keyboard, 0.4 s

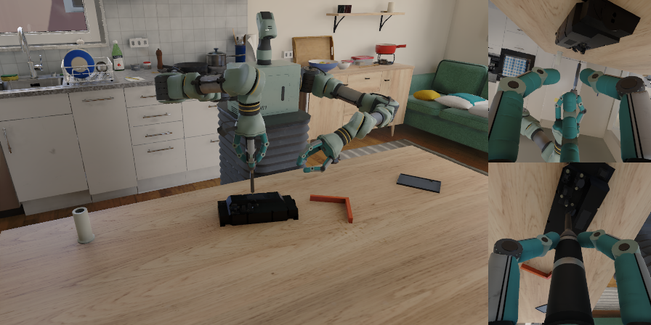R 19 418 952, 4 100 7, -1 -7 100, 23, tips 0 -21 145, 17 9 145, -17 8 145. L 195 484 1067, -83 47 -30, 55 62 -56, 28, tips 0 23 147, 19 -11 146, -19 -11 146. Base. Camera 625, 0 41 91, 100 1 0

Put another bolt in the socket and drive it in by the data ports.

R> a21 f19 s18 k1 e3 j3 x15 L> a61 r26 s52 k22 e8 j4 z16 thumb 0 6 0 index 6 -3 0 middle -6 -3 0
